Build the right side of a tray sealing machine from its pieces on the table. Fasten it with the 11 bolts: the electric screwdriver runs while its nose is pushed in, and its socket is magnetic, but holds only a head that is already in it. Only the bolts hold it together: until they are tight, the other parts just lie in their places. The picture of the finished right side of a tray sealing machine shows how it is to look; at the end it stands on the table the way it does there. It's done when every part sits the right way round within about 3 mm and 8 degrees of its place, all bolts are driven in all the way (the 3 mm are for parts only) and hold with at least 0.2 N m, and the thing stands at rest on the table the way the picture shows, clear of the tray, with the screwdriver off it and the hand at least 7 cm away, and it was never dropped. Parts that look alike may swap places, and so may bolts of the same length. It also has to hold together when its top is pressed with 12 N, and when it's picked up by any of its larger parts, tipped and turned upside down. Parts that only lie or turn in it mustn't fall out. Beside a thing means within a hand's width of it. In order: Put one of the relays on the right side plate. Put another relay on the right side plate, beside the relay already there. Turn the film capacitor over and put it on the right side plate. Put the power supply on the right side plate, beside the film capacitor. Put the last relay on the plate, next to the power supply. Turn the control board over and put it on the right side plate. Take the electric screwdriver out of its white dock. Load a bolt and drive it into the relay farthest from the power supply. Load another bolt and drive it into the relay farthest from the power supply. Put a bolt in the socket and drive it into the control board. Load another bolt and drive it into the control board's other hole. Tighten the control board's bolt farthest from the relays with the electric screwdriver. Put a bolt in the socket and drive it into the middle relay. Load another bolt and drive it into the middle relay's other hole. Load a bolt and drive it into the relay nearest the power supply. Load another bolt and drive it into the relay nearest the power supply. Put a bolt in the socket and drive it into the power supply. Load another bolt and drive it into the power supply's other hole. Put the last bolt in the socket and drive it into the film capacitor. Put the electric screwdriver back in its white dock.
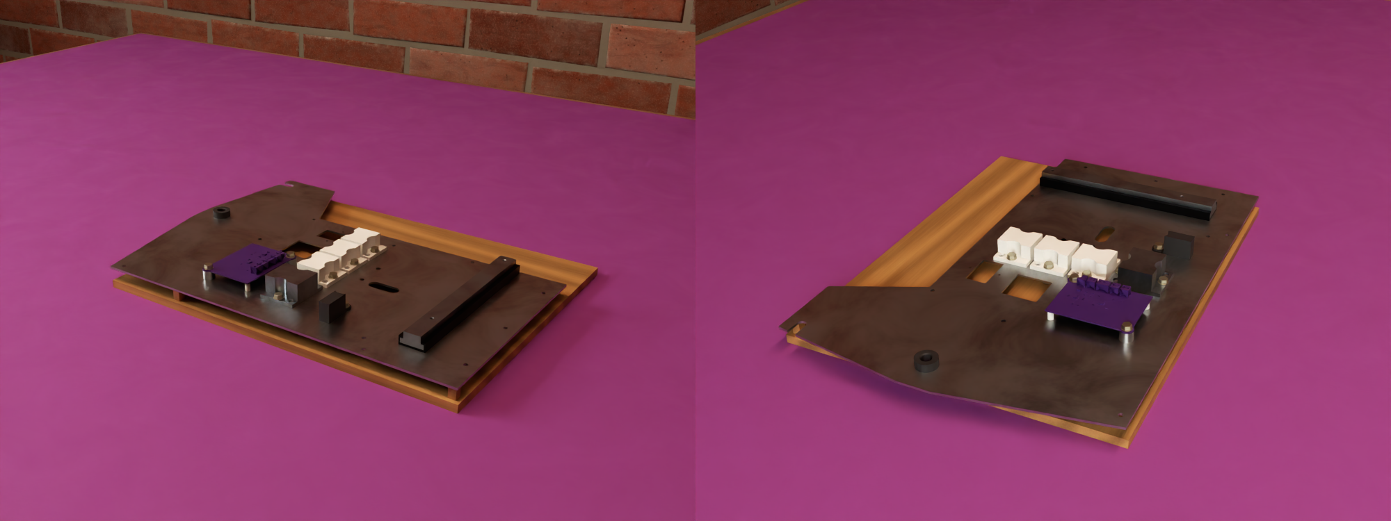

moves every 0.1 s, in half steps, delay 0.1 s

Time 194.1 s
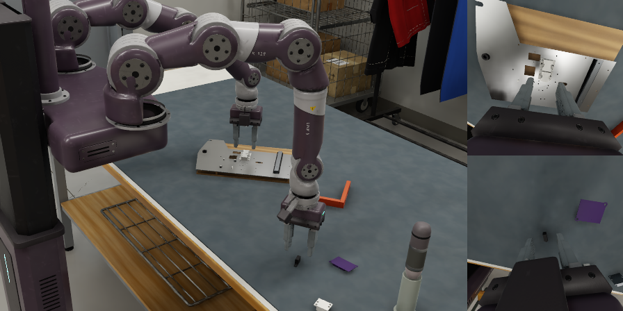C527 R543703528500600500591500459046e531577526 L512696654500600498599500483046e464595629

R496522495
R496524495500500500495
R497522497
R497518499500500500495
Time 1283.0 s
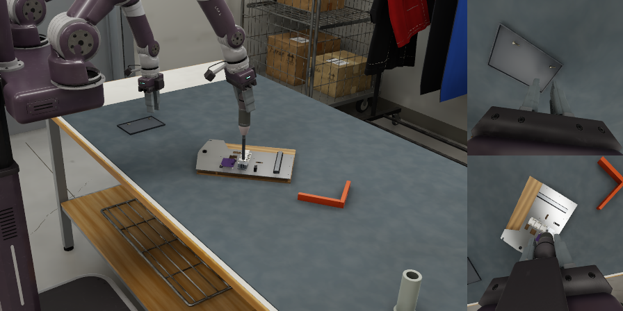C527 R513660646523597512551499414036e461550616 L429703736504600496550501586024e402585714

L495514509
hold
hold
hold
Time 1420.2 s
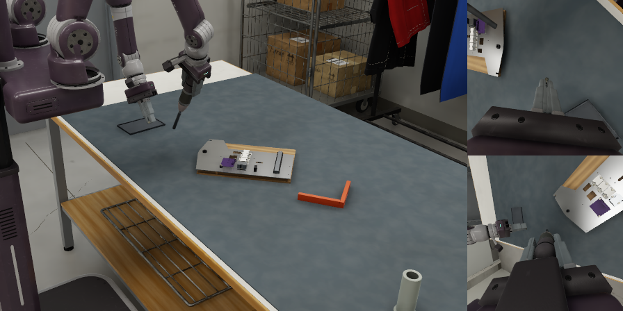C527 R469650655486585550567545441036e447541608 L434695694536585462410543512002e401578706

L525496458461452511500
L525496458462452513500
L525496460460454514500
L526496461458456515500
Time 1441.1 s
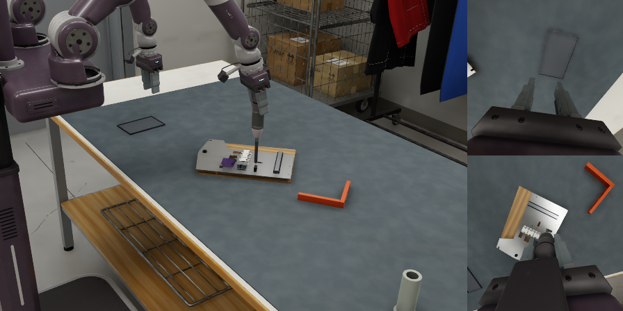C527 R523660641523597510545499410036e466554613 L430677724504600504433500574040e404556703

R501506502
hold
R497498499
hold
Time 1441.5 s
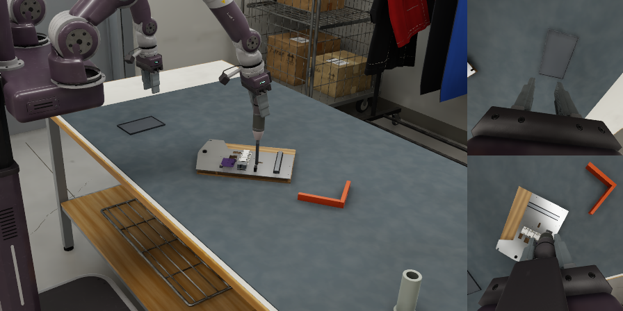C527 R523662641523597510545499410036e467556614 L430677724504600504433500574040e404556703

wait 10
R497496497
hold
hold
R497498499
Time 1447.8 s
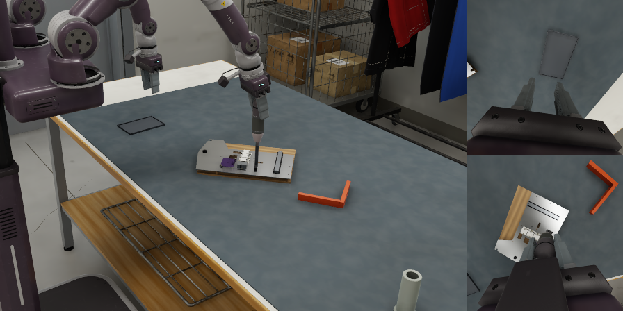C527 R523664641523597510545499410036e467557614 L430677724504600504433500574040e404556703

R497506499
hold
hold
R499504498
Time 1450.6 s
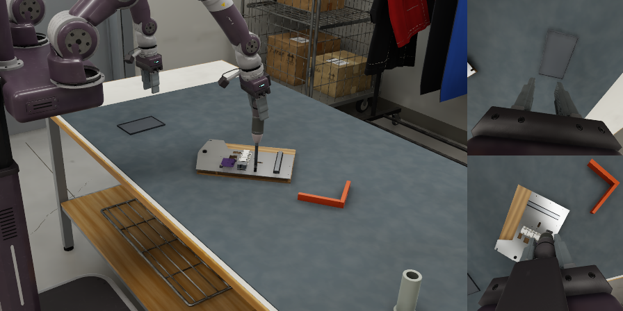C527 R523664641522597511545499410036e467558614 L430677724504600504433500574040e405556703

hold
hold
hold
hold
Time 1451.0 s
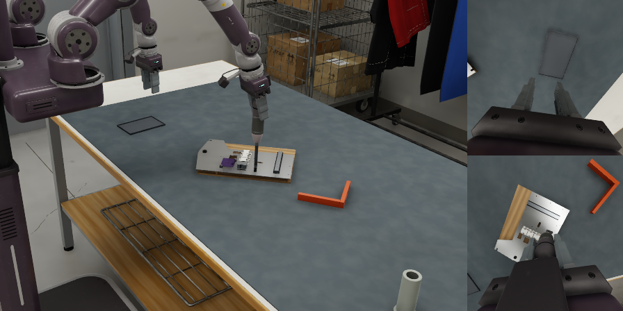C527 R523664641522597511545499410036e467558614 L430677724504600504433500574040e405556703

hold
hold
hold
hold
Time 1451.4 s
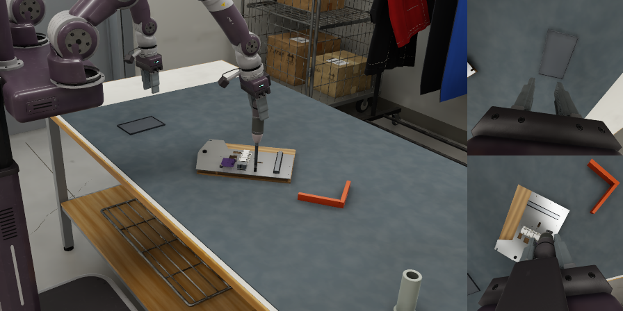C527 R523664641522597511545499410036e467558614 L430677724504600504433500574040e405556703

hold
hold
hold
hold
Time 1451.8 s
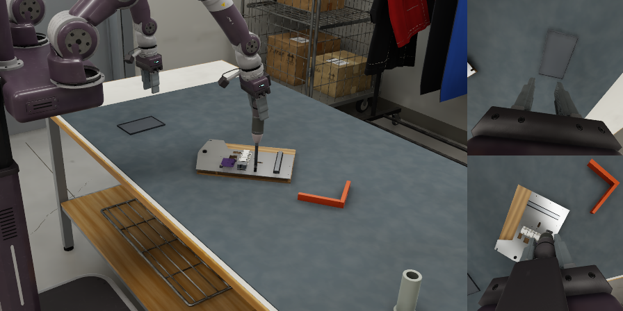C527 R523664641522597511545499410036e467558614 L430677724504600504433500574040e405556703

hold
hold
hold
hold
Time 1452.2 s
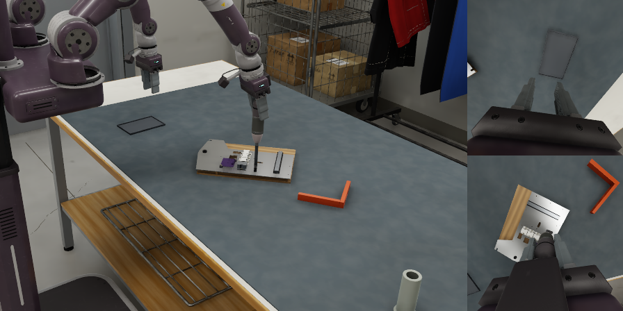C527 R523664641522597511545499410036e467558614 L430677724504600504433500574040e405556703

hold
hold
hold
hold
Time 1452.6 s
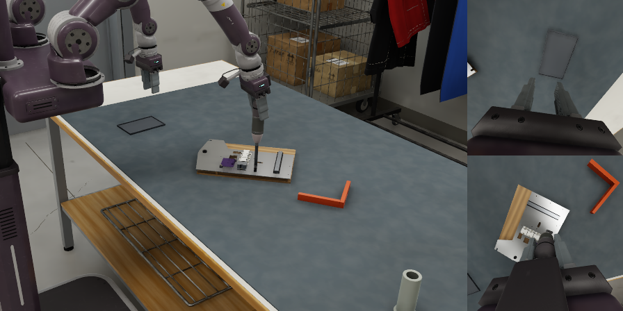C527 R523664641522597511545499410036e467558614 L430677724504600504433500574040e405556703

hold
hold
hold
hold
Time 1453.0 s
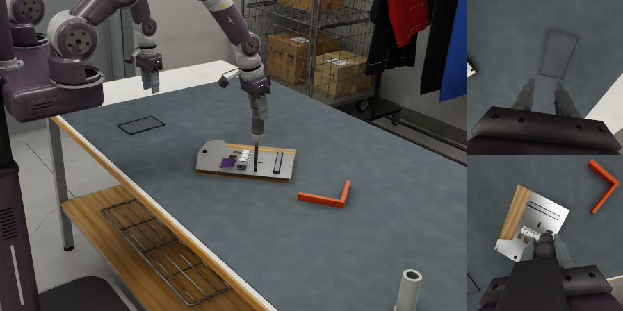C527 R523664641522597511545499410036e467558614 L430677724504600504433500574040e405556703

hold
hold
hold
hold
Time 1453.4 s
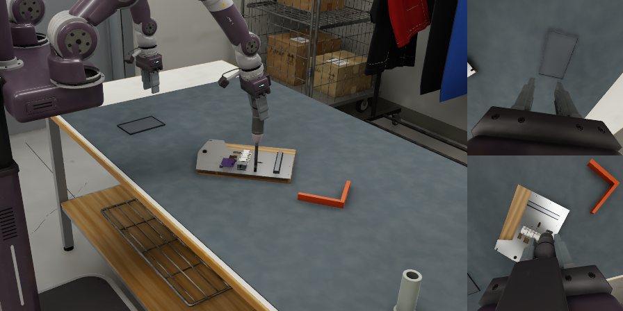C527 R523664641522597511545499410036e467558614 L430677724504600504433500574040e405556703

hold
hold
hold
hold
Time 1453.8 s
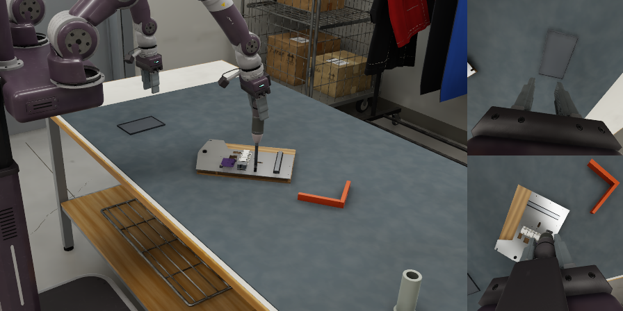C527 R523664641522597511545499410036e467558614 L430677724504600504433500574040e405556703

hold
hold
hold
hold
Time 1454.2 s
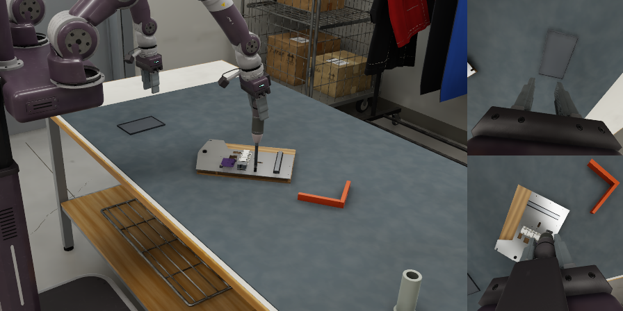C527 R523664641522597511545499410036e467558614 L430677724504600504433500574040e405556703

hold
hold
hold
hold
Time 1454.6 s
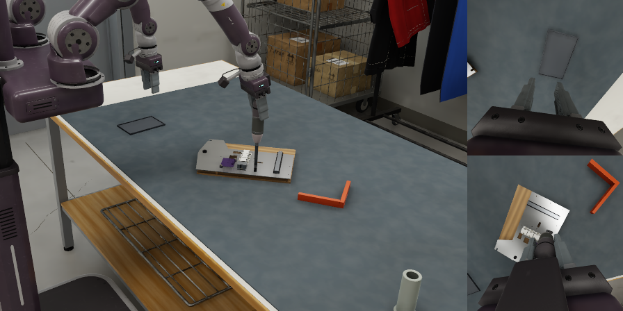C527 R523664641522597511545499410036e467558614 L430677724504600504433500574040e405556703

hold
hold
hold
hold
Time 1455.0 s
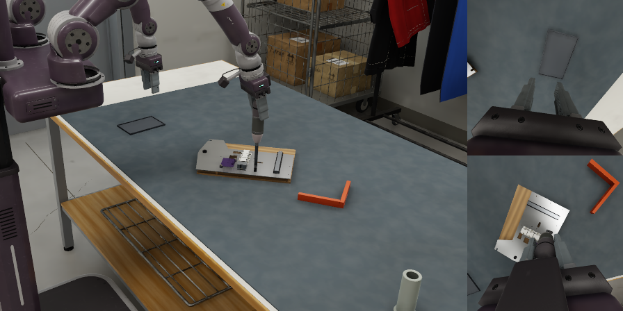C527 R523664641522597510545499410036e467558614 L430677724504600504433500574040e405556703

hold
hold
hold
hold
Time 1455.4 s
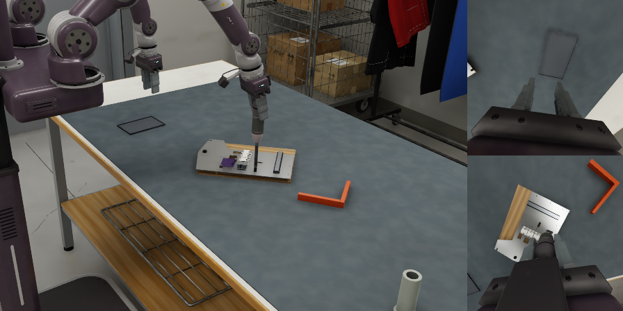C527 R523664641522597510545499410036e467558614 L430677724504600504433500574040e405556703

hold
hold
hold
hold
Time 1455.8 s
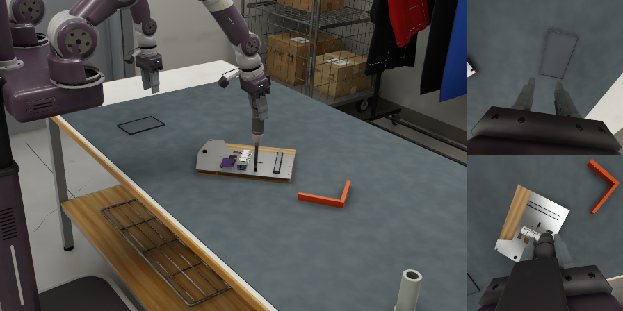C527 R523664641522597511545499410036e467558614 L430677724504600504433500574040e405556703

R499502498
R499498498
R498494496
R498494496
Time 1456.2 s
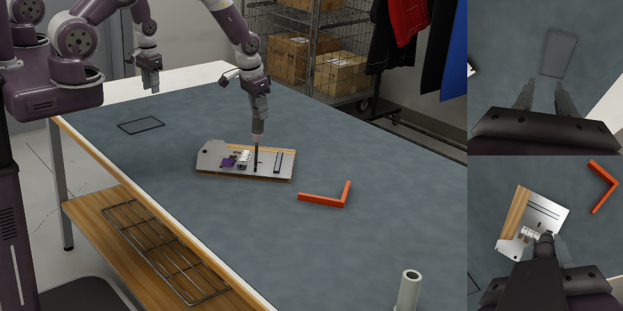C527 R523664641522597511545499410036e467557614 L430677724504600504433500574040e405556703

R499494498
R499492498
hold
R497492499
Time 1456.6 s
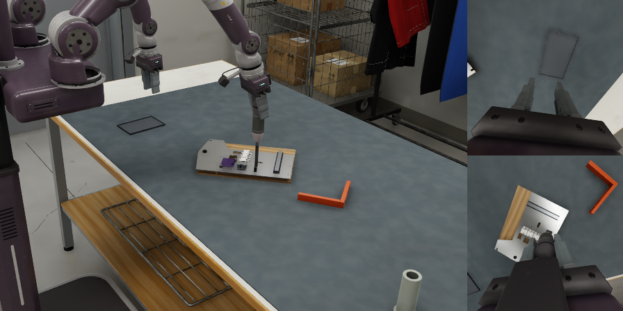C527 R523663641523597510545499410036e467556614 L430677724504600504433500574040e404556703

hold
hold
hold
hold
hold
R497496499 L497498499
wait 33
R497496499
hold
R497498499
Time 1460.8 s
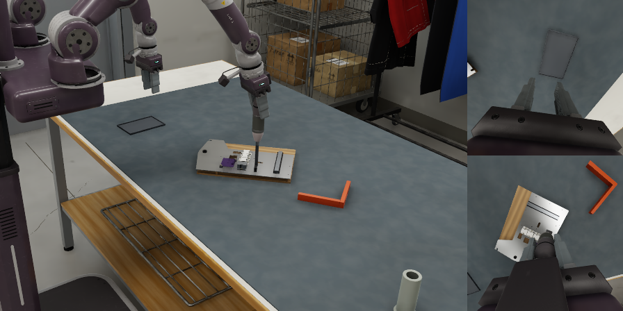C527 R523663641523597510545499410036e467556614 L430677724504600504433500574040e404556703

hold
hold
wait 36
R499496498
R499498498
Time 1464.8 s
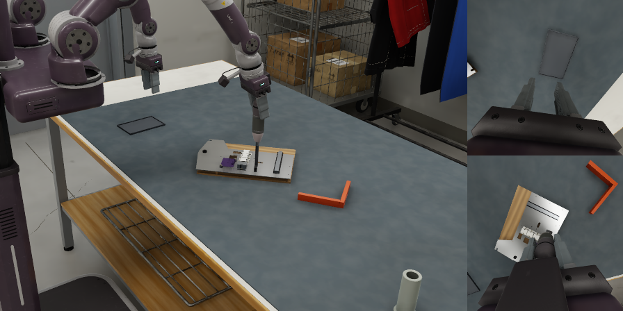C527 R523663641523597510545499410036e467557614 L430677724504600504433500574040e404556703

R497500499
R498500501
R498502501
R498504501
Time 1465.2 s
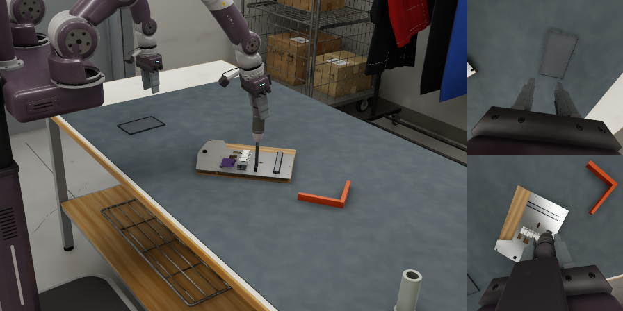C527 R523663641523597510545499410036e467557614 L430677724504600504433500574040e404556703

R498506501
hold
R500504500
hold
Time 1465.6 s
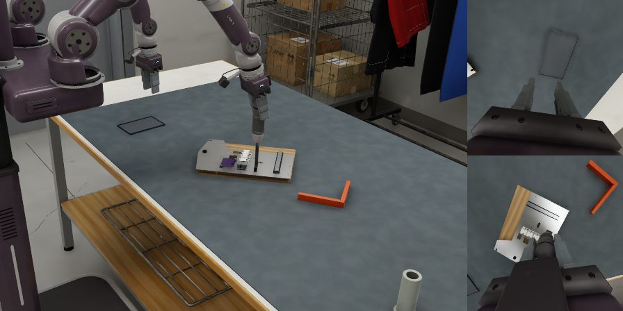C527 R523664641523597510545499411036e468558614 L430677724504600504433500574040e404556703

R499504498
hold
R497502497
hold
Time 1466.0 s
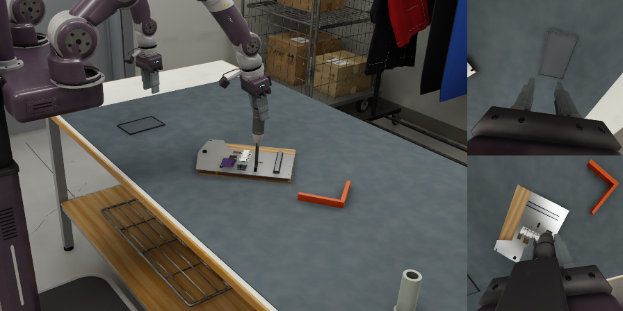C527 R523664641523597510545499410036e468558614 L430677724504600504433500574040e404556703

R497502499
R497502499
hold
hold
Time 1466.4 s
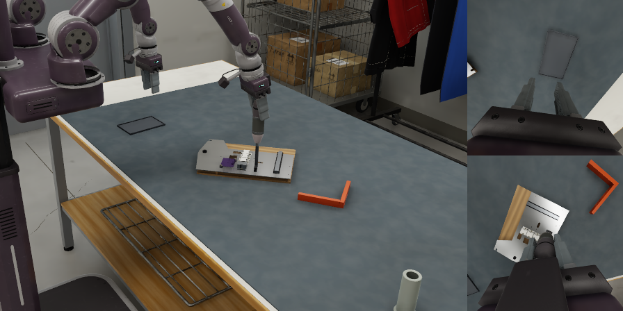C527 R523664641523597510545499411036e467557614 L430677724504600504433500574040e404556703

R499502498
hold
hold
hold
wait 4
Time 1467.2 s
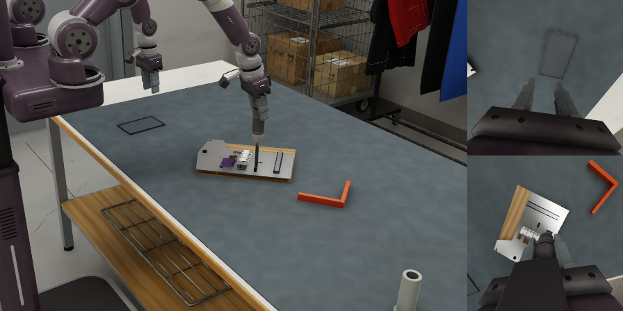C527 R523664641523597510545499410036e467558614 L430677724504600504433500574040e404556703

hold
hold
hold
hold
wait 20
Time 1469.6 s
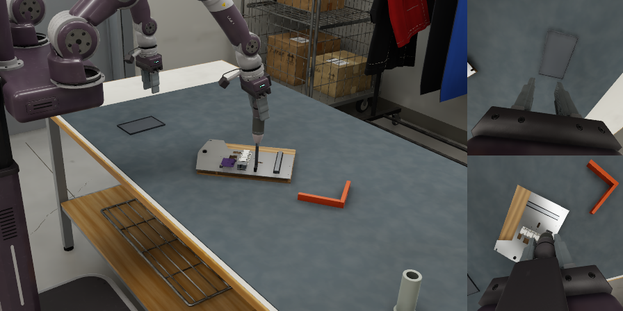C527 R523664641523597510545499410036e467558614 L430677724504600504433500574040e404556703

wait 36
R497506499
hold
hold
R499506498
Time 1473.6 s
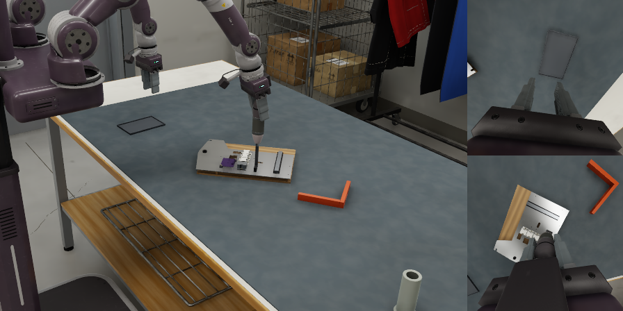C527 R523664641523597510545499410036e468558614 L430677724504600504433500574040e404556703

hold
hold
R497506499
hold
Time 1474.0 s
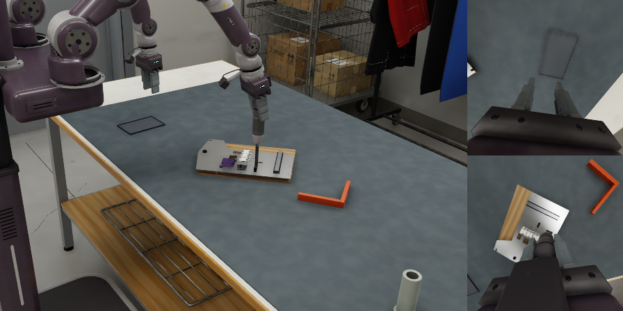C527 R523665641523597510545499410036e468558614 L430677724504600504433500574040e404556703

hold
R499506498
R499508498
hold
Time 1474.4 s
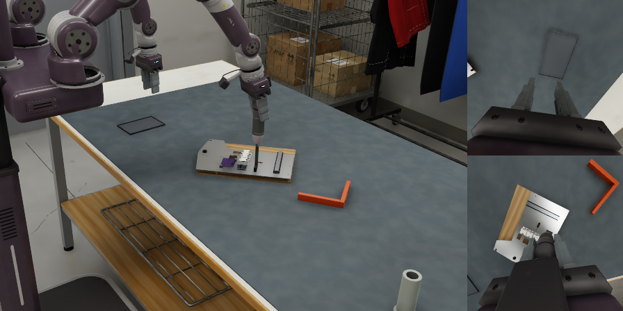C527 R523665641523597510545499410036e468558614 L430677724504600504433500574040e404556703

R497506499
hold
hold
R499508498
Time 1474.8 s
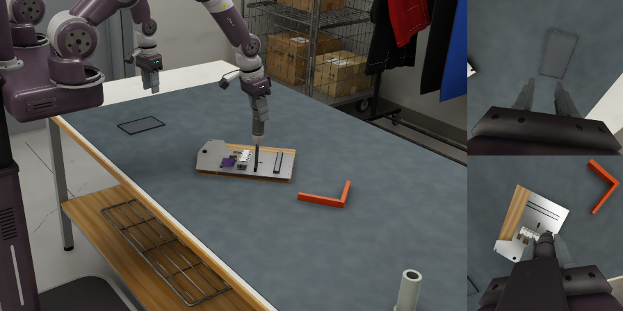C527 R523665641523597510545499411036e468558614 L430677724504600504433500574040e404556703

hold
hold
R497506499
hold
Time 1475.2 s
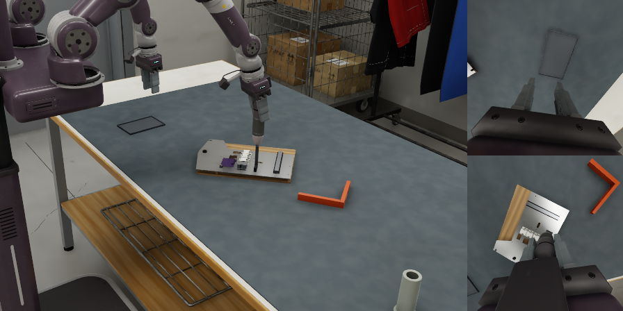C527 R523665641523597510545499410036e468559614 L430677724504600504433500574040e404556703

hold
R497508499
hold
hold
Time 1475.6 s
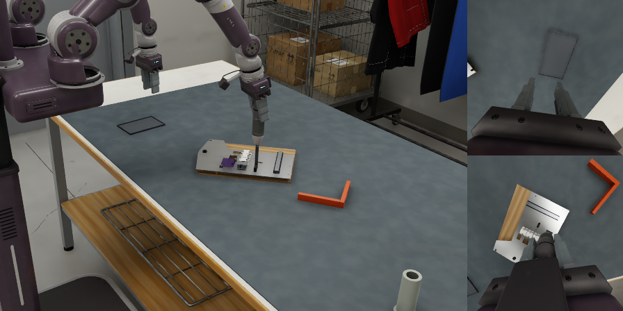C527 R523665641523597510545499411036e468559614 L430677724504600504433500574040e404556703

hold
hold
hold
R499508498
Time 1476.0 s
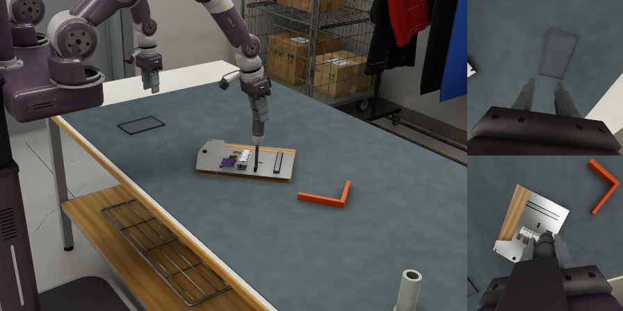C527 R523666641523597510545499411036e468559614 L430677724504600504433500574040e404556703

hold
hold
hold
hold
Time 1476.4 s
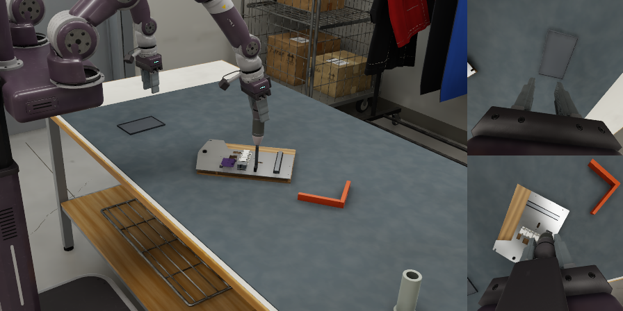C527 R523666641523597510545499411036e468559614 L430677724504600504433500574040e405556703

hold
hold
hold
hold
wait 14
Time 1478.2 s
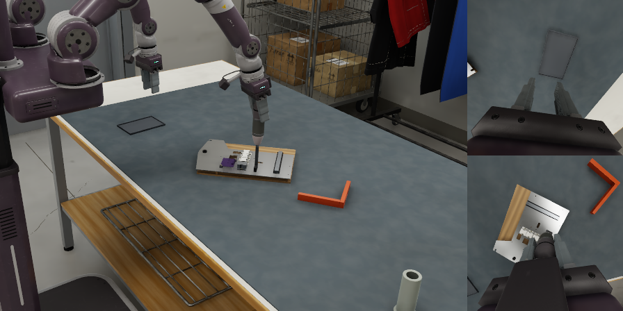C527 R523666641523597510545499410036e468559614 L430677724504600504433500574040e404556703

hold
hold
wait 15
R497506499
R497494499
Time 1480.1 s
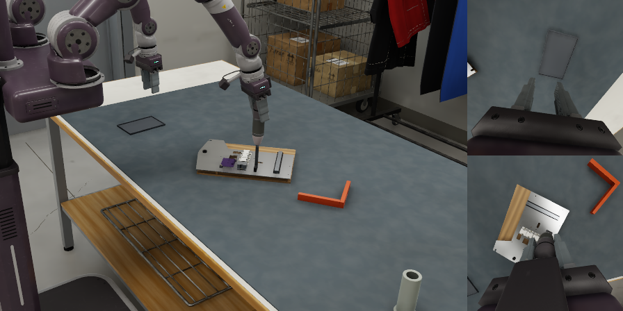C527 R523666641523597510545499410036e468559614 L430677724504600504433500574040e404556703

R496482500
R496476500
R497462499
R497448497
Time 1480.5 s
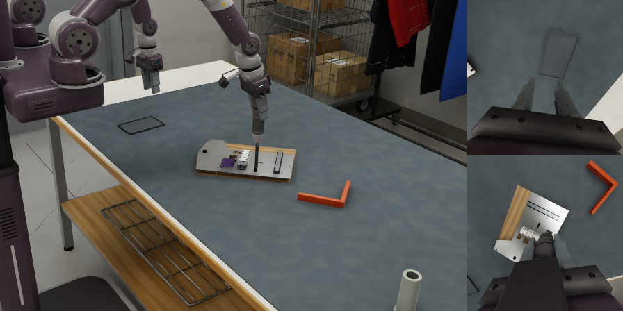C527 R523663641523597510545499411036e467556614 L430677724504600504433500574040e404556703

R497436499
R498430501
R498432501
R497446499
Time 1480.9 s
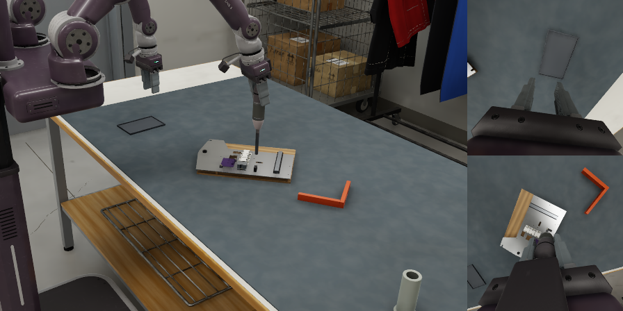C527 R523651641523597510544499410036e463549612 L430677724504600504433500574040e404556703

R498462501
R500478500
hold
hold
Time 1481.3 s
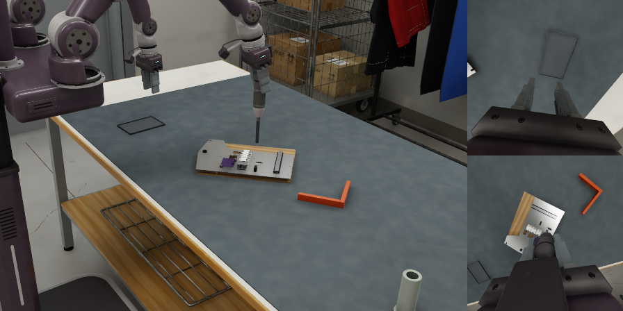C527 R523643641523597510544499410036e461544611 L430677724504600504433500574040e404556703

hold
hold
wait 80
R498482496
R499466489500502500500
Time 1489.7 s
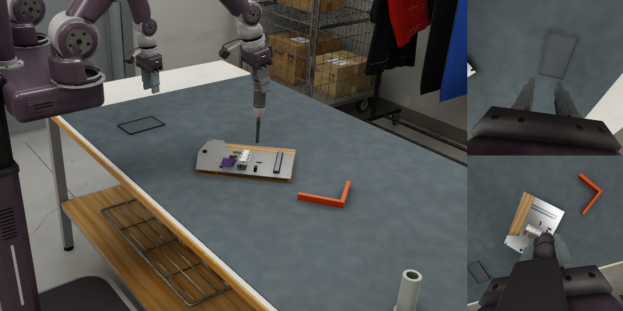C527 R523643641523597510544499410036e461544611 L430677724504600504433500574040e404556703

R506460464500508500500
R515464436500514500500
R523478412498520501500
R527492402498522501500
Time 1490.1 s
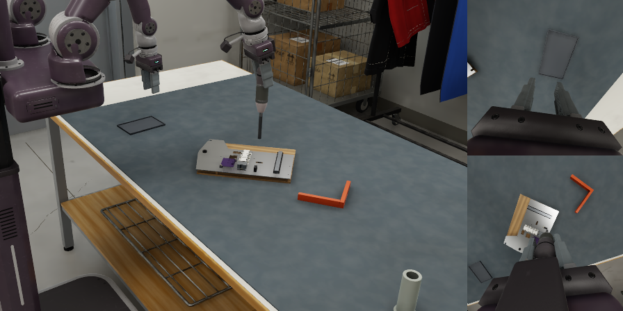C527 R525636634523597509539499408036e459540606 L430677724504600504433500574040e404556703

R528498397500522500500
R529496396500522500500
R528496399498524501500
R528496399497524499500
